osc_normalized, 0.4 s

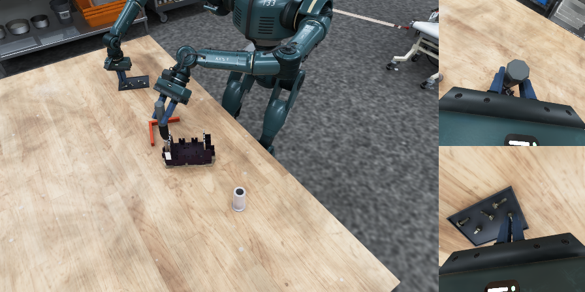R 422 -533 776, 0 0 -100, 59 -81 0, 5. L 667 7 1007, 72 -1 -69, -1 -100 0, 29. Base. Camera 1113 580 1654, -53 -40 -75, -60 80 0

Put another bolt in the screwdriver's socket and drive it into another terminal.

[0.000, 0.000, 0.000, 0.000, 0.000, 0.000, 1.00, -0.001, -0.001, -0.013, 0.000, 0.000, 0.000, 1.00, 0.000, 0.000, 0.000]
